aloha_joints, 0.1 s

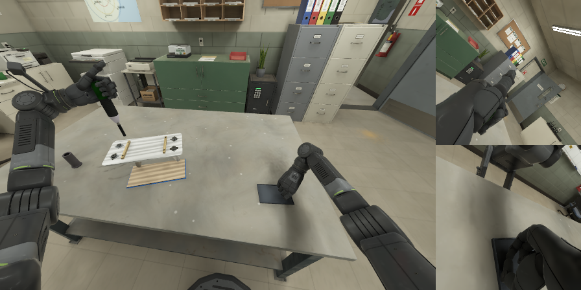R joints 57 23 -40 46 74 -111 -133, 496 -246 762, 4 6 -100, -82 57 0, 0, tips 18 41 106, 19 54 107, 6 44 64, -10 42 58, -22 41 52. L joints 55 50 2 61 119 -76 26, 552 417 1213, 5 -100 3, -99 -5 -11, 0, tips 65 -95 80, 22 -36 71, 5 -37 74, -11 -34 73, -29 -44 76. Torso joints 277. Base. Head 7 38. Camera 106 13 1375, 75 10 -65, 13 -99 -1
[0.960, 0.867, 0.039, 1.067, 2.079, -1.333, 0.461, 0.00, 0.065, -0.095, 0.080, 0.022, -0.036, 0.071, 0.005, -0.037, 0.074, -0.011, -0.034, 0.073, -0.029, -0.044, 0.076, 0.988, 0.406, -0.704, 0.808, 1.294, -1.939, -2.317, 0.00, 0.018, 0.041, 0.106, 0.019, 0.054, 0.107, 0.006, 0.044, 0.064, -0.010, 0.042, 0.058, -0.022, 0.041, 0.052, 0.277, 0.000, 0.000, 0.000, 0.129, 0.659]

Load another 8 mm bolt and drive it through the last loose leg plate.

[0.964, 0.870, 0.035, 1.068, 2.075, -1.336, 0.460, 0.01, 0.064, -0.096, 0.080, 0.022, -0.038, 0.067, 0.006, -0.039, 0.069, -0.011, -0.035, 0.069, -0.029, -0.043, 0.074, 0.989, 0.407, -0.703, 0.810, 1.296, -1.942, -2.316, 0.00, 0.018, 0.043, 0.105, 0.019, 0.052, 0.106, 0.006, 0.044, 0.067, -0.010, 0.042, 0.059, -0.021, 0.041, 0.053, 0.277, 0.000, 0.000, 0.000, 0.129, 0.659]
